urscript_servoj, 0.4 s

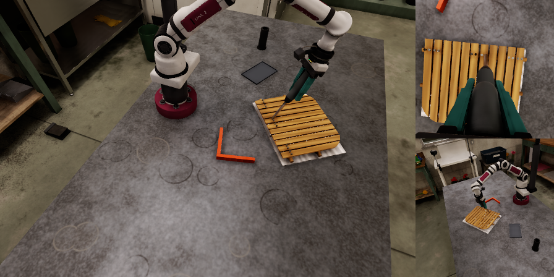R joints -13 44 72 -33 91 -48, 438 74 150, -19 -14 -97, -58 81 0, 34. Camera 403 -648 745, -23 56 -79, 93 38 0
servoj([-0.2203, 0.7754, 1.2517, -0.5716, 1.5890, -0.8352])
rq_move(145)

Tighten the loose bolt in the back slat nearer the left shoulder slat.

servoj([-0.2213, 0.7663, 1.2339, -0.5850, 1.6239, -0.8511])
rq_move(177)
